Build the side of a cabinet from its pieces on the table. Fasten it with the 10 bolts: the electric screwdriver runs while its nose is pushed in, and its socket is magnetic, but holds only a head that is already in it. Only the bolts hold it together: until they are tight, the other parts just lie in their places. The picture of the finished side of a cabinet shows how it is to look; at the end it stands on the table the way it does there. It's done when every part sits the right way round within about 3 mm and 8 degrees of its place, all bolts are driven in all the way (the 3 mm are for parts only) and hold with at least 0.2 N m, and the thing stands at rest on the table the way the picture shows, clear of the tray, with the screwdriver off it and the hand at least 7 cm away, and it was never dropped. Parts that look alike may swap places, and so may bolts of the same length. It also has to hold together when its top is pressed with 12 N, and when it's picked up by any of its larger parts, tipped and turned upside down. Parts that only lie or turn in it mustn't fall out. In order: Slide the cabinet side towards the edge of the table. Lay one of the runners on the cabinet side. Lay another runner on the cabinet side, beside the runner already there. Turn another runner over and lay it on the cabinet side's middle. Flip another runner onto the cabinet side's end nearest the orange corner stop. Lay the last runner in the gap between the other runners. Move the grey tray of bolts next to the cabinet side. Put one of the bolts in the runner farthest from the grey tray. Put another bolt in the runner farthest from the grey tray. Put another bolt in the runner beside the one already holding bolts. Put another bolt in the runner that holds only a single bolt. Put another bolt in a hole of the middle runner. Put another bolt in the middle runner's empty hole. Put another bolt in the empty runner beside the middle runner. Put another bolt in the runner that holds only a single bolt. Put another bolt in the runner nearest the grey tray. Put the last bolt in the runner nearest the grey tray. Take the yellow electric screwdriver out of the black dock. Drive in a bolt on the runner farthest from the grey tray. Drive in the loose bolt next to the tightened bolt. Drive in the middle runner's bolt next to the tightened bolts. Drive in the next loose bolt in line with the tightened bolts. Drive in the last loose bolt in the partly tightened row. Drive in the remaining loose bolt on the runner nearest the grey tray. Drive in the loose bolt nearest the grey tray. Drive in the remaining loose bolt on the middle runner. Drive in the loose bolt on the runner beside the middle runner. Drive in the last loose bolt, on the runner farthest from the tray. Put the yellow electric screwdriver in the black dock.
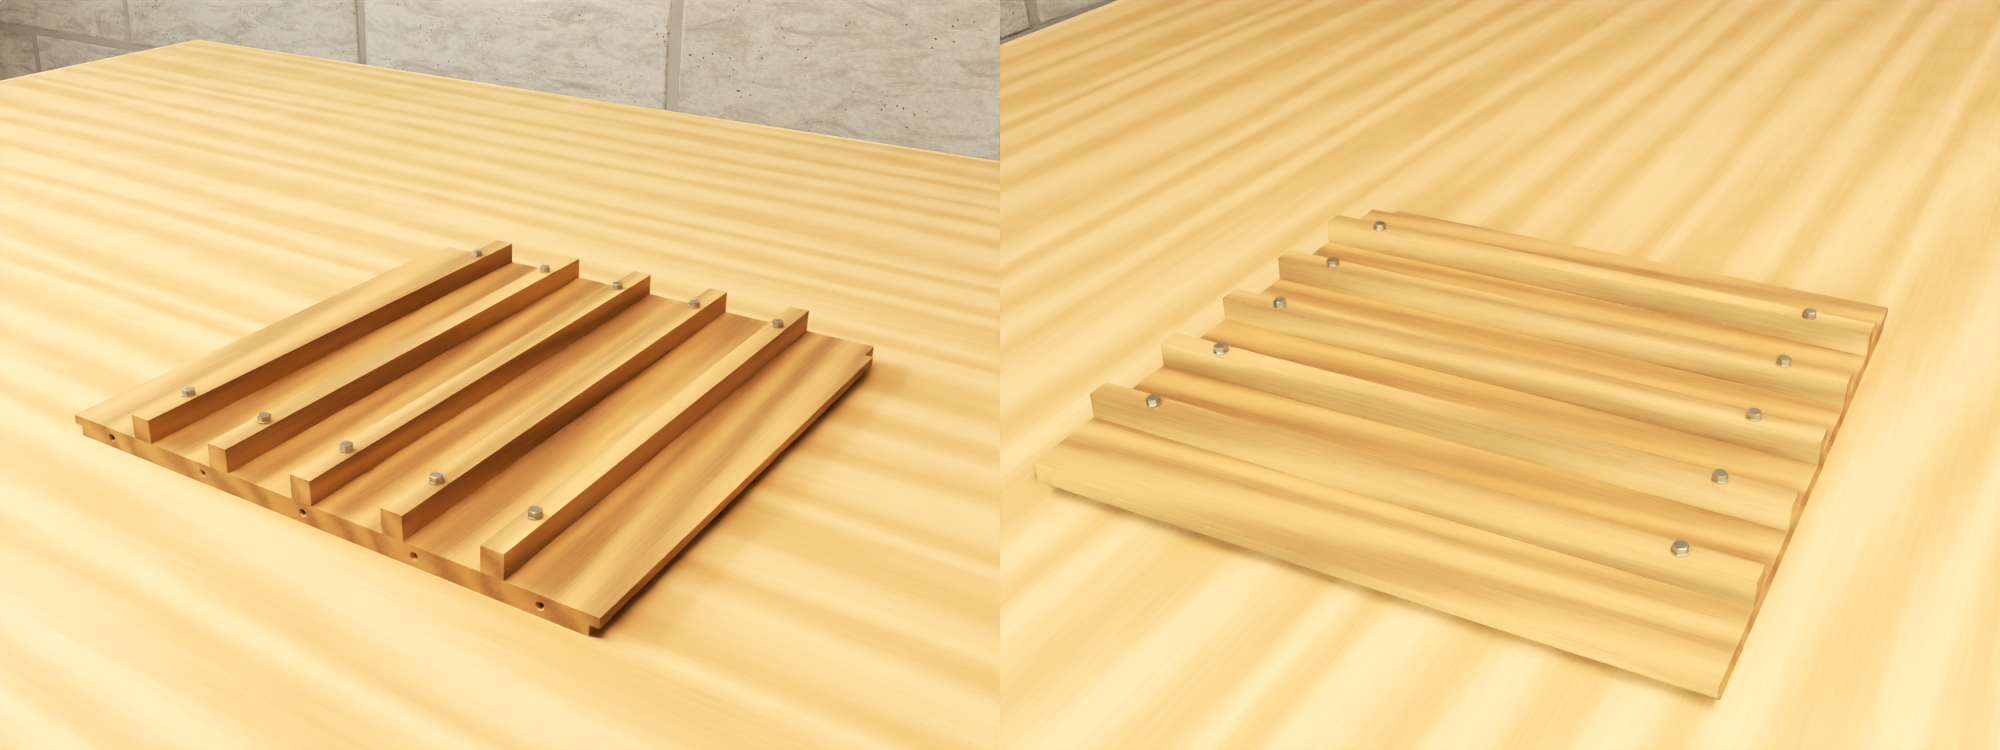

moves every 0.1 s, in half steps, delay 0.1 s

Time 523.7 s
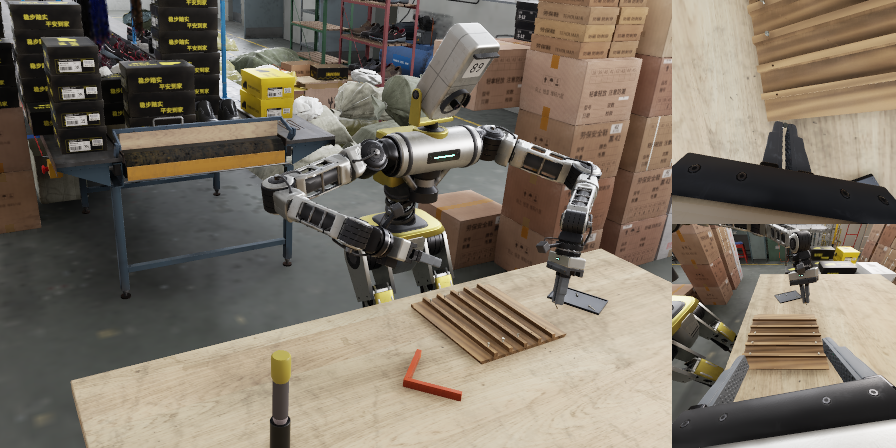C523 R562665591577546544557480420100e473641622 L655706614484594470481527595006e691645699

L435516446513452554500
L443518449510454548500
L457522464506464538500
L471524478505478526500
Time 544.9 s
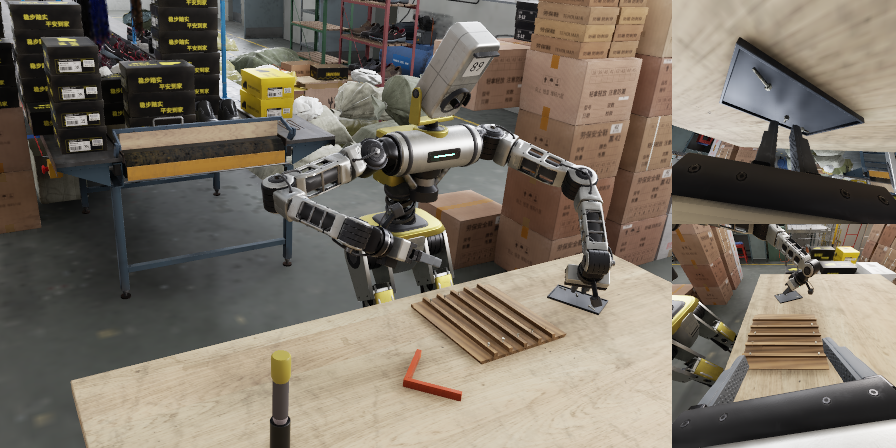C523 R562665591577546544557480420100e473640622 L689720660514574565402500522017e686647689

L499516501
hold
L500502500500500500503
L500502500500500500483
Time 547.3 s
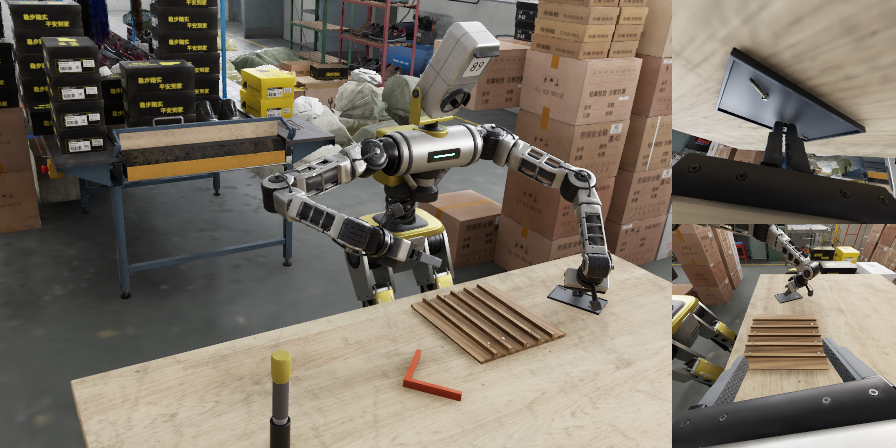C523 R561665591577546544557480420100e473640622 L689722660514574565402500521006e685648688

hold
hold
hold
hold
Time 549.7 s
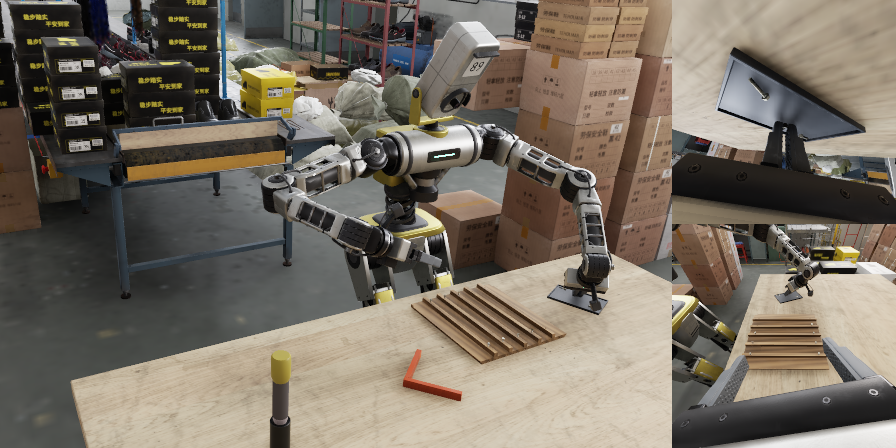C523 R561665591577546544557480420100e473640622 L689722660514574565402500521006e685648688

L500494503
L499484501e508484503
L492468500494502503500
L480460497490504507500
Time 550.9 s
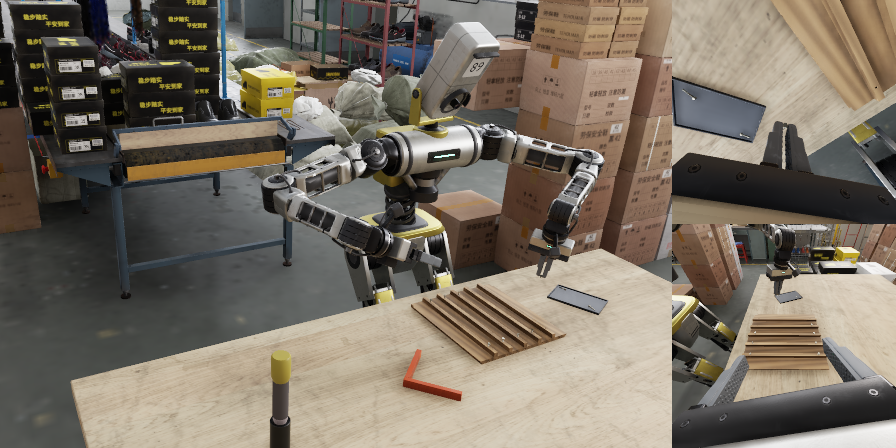C523 R561665591577546544557480420100e473640622 L653706656493599513414488549006e696639709

L393496492451520530500
L391502491450522531500
L391508491451522530500
L396514489451520530500e497538523
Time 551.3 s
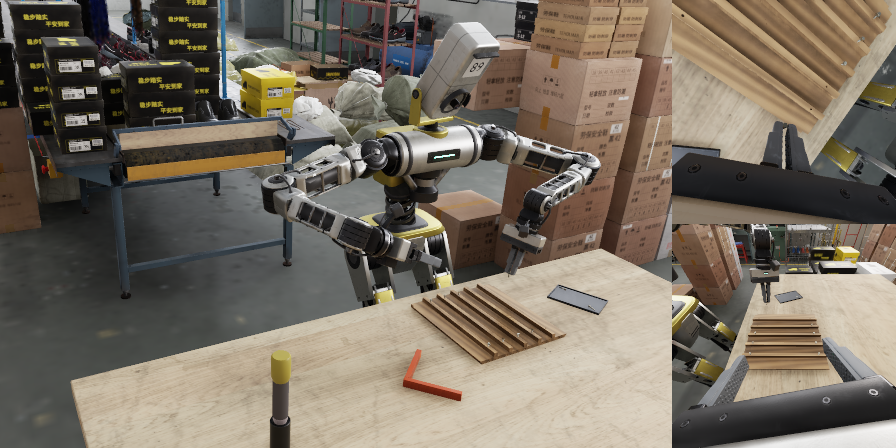C523 R562665591577546544557480420100e473640622 L632706655474595483424491564006e697643715

L405520491456520529500
L421522493461518526500
L444526493471512519500
L465528495483508511500
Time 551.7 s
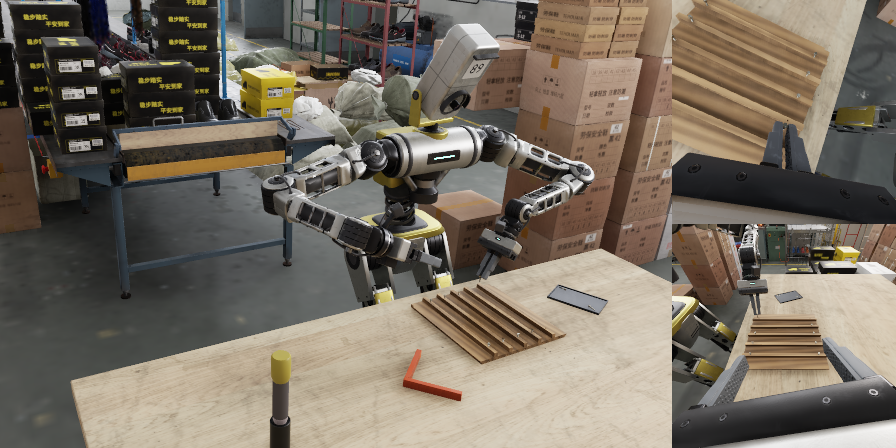C523 R562665591577546544557480420100e473641622 L613709653453579461435498576006e695653719

L483524497491504505500
L493516498
hold
hold
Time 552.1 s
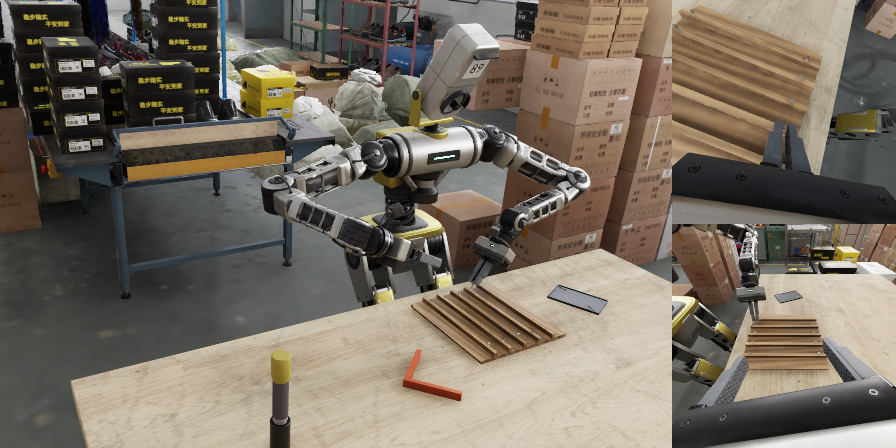C523 R562665591577546544557480420100e473641622 L610714653449575458437500577006e693658720

hold
hold
hold
hold
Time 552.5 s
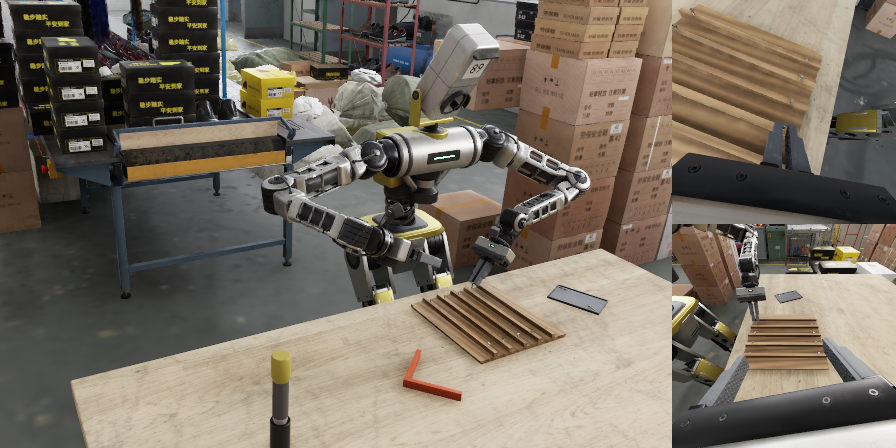C523 R562665591577546544557480420100e473641622 L610714653449575458437500577006e693658720

hold
hold
hold
hold
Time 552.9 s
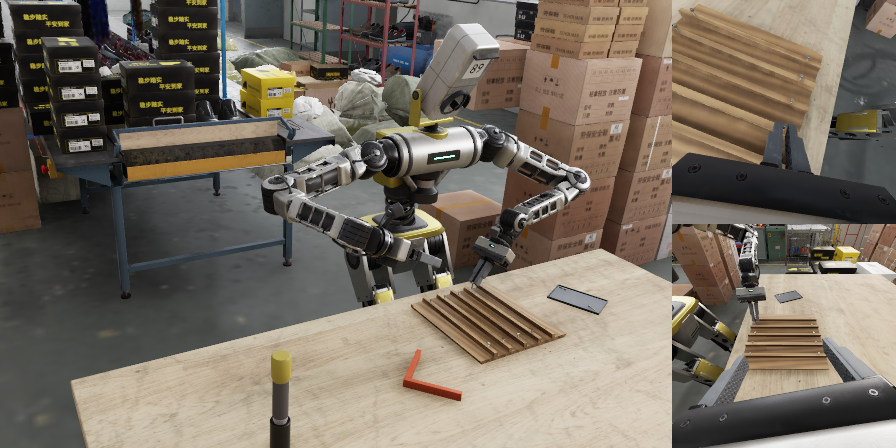C523 R562665591577546544557480420100e473641622 L610714653449575458437500577006e693658720

hold
hold
hold
hold
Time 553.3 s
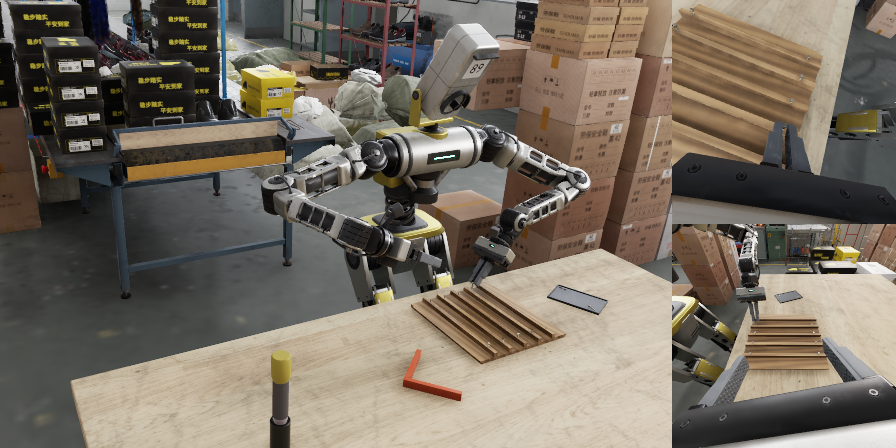C523 R562665591577546544557480420100e473641622 L610714653449575458437500577006e693658720

hold
hold
hold
hold
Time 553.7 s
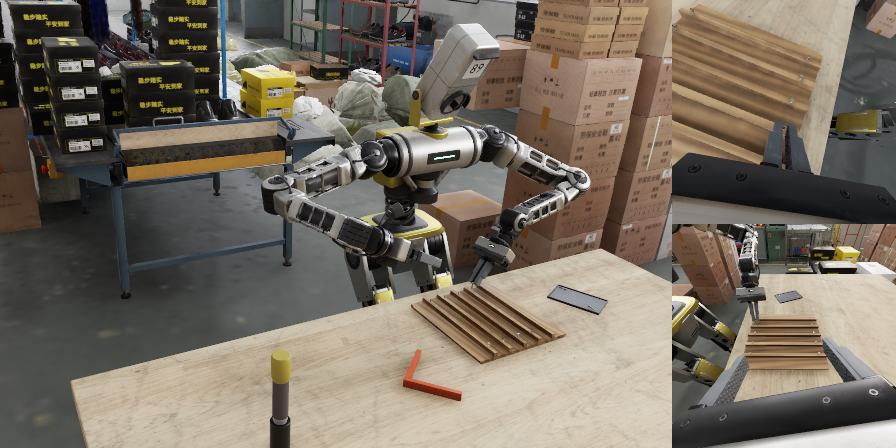C523 R562665591577546544557480420100e473641622 L610714653449575458437500577006e693658720

hold
hold
hold
hold
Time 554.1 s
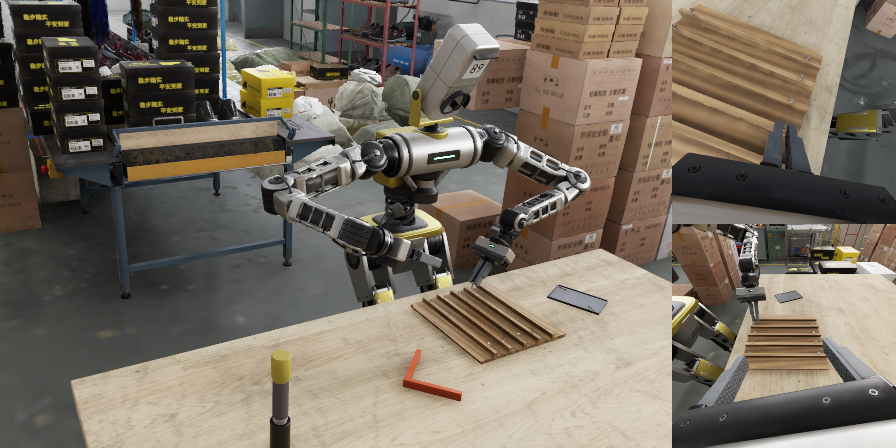C523 R562665591577546544557480420100e473641622 L610714653449575458437500577006e693658720

hold
hold
hold
hold
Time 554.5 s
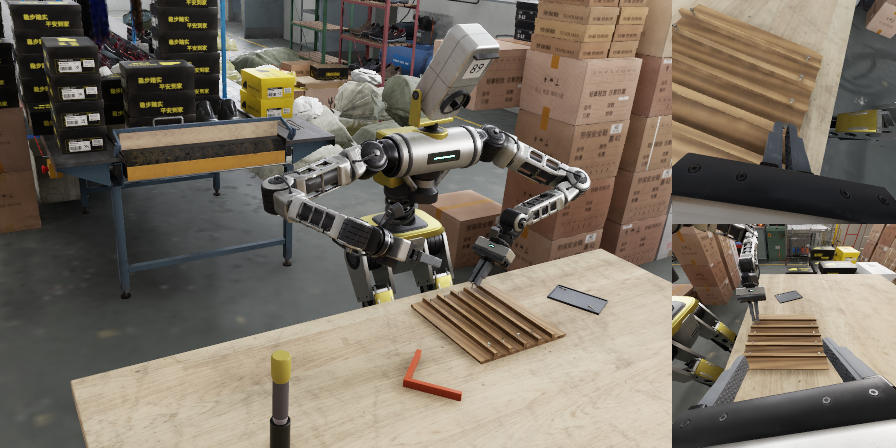C523 R562665591577546544557480420100e473641622 L610714653449575458437500577006e693658720

hold
hold
hold
hold
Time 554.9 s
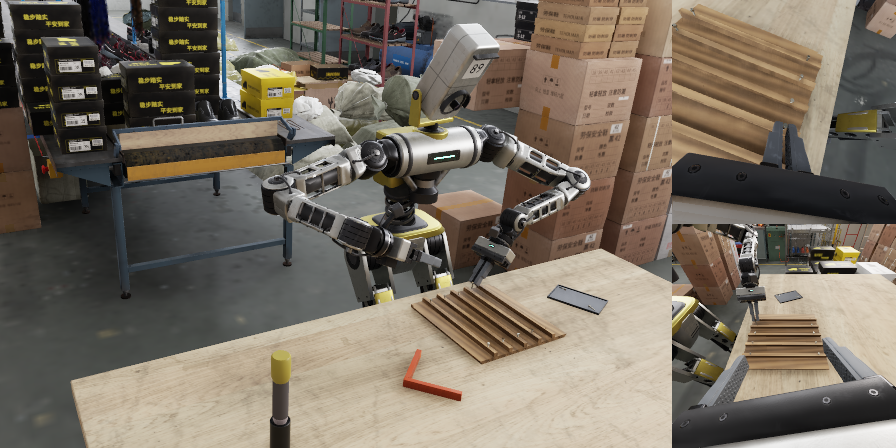C523 R562665591577546544557480420100e473641622 L610714653449575458437500577006e693658720

hold
hold
hold
hold
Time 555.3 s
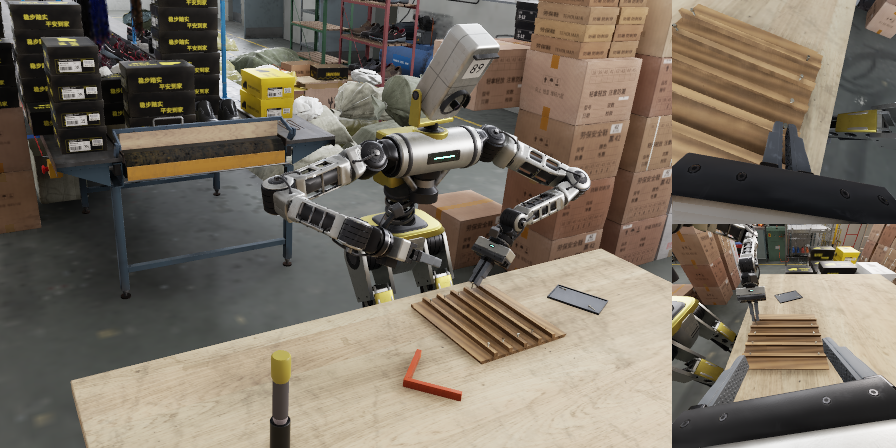C523 R562665591577546544557480420100e473641622 L610714653449575458437500577006e693658720

hold
hold
hold
hold
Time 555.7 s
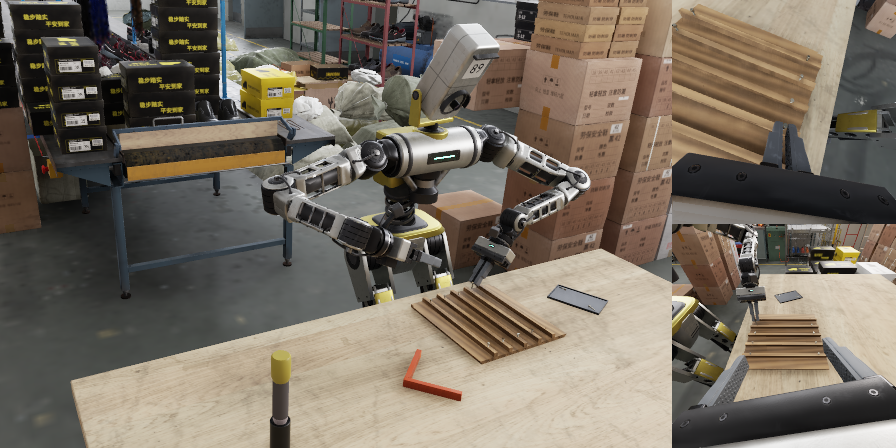C523 R562665591577546544557480420100e473641622 L610714653449575458437500577006e693658720

hold
hold
hold
hold
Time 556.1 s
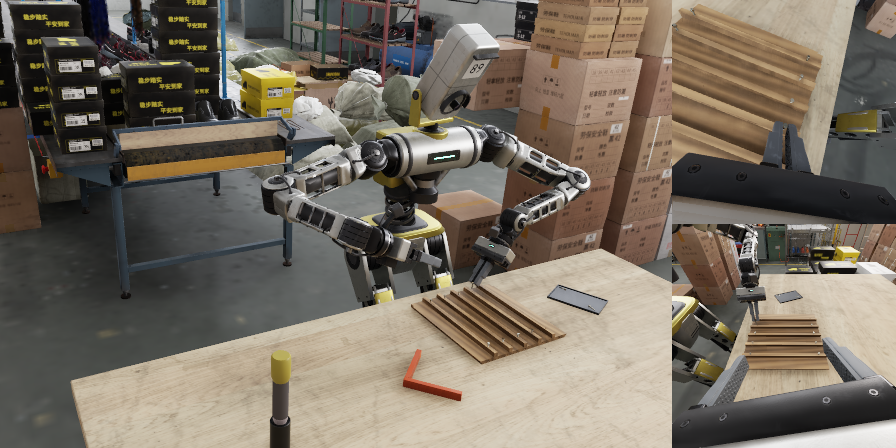C523 R562665591577546544557480420100e473641622 L610714653449575458437500577006e693658720

hold
hold
L501502499
L503504497
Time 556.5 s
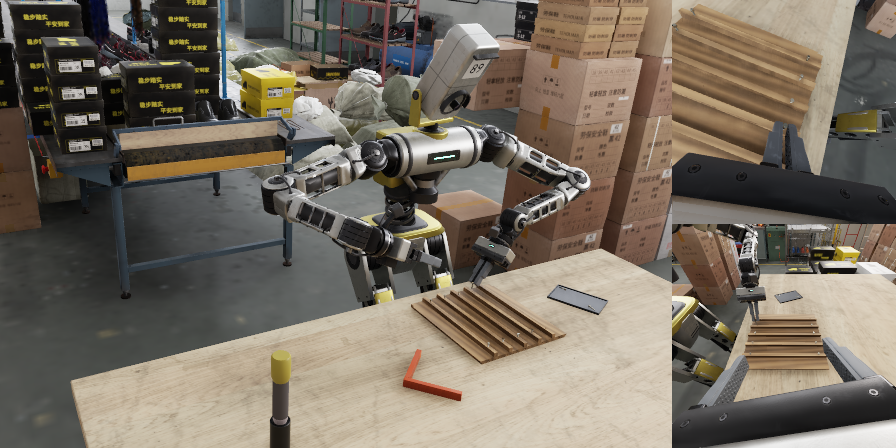C523 R562665591577546544557480420100e473641622 L610714653449575458437500577006e693658720

L500506497
L500506500
L500506500
L500506500
